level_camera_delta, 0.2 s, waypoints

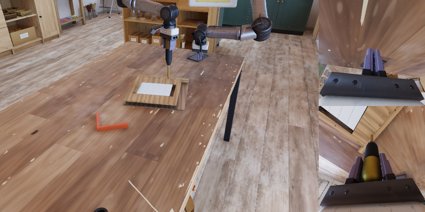R 51 431 1349, 0 100 -1, -64 1 77, 36. L 256 561 1557, 7 95 29, -96 -1 27, 2. Base. Camera 650, 0 51 86, 100 0 0

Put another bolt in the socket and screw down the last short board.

R499506500500500500465 L500498464529471496502
